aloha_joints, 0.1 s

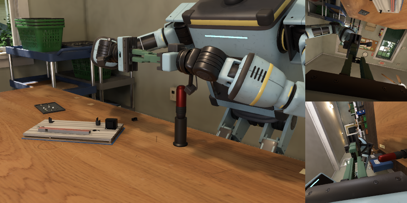R joints 87 54 -59 112 -29 38 17, 478 -79 280, 3 100 -1, -1 -1 -100, 9. L joints 86 31 -56 106 -58 35 -51, 489 -51 283, -1 -100 -1, 100 -1 -1, 22. Torso joints 369. Base. Camera 1189 630 409, -69 -67 -26, -70 72 0
[1.504, 0.536, -0.976, 1.845, -1.007, 0.616, -0.898, 0.20, 1.523, 0.948, -1.032, 1.961, -0.514, 0.663, 0.302, 0.08, 0.369, 0.000, 0.000, 0.000]

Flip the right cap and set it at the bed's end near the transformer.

[1.504, 0.537, -0.976, 1.845, -1.007, 0.615, -0.898, 0.11, 1.578, 0.970, -1.062, 1.963, -0.550, 0.669, 0.356, 0.14, 0.369, 0.000, 0.000, 0.000]
